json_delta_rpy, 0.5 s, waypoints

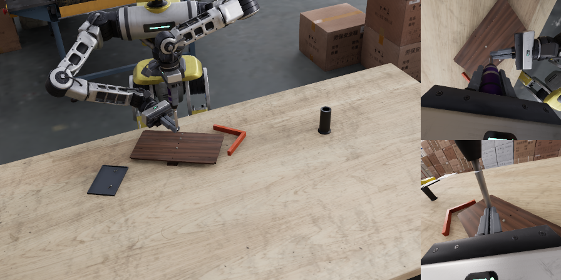R 399 21 82, 74 63 -23, 64 -76 0, 2. L 408 28 210, 0 0 -100, -96 -26 0, 33. Base. Camera 1942 86 1139, -81 3 -59, 9 99 -7

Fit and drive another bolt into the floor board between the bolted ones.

{"right": {"position": {"x": -0.8, "y": 0.1, "z": -0.8}, "rotation": {"roll": 0.1, "pitch": 0.1, "yaw": -0.2}, "grip": 0.00}, "left": {"position": {"x": 0.0, "y": 0.0, "z": 2.0}, "rotation": {"roll": 0.5, "pitch": 0.0, "yaw": -5.5}, "grip": 0.14}}
